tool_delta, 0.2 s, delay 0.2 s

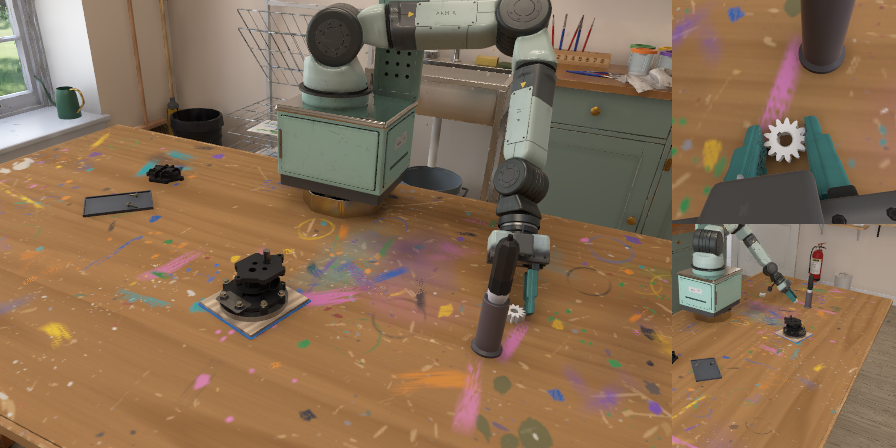R 317 522 713, -12 71 -69, -98 0 18, 36. Camera 545, 2 47 88, 100 -3 0

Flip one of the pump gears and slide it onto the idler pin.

R512515482500491498490
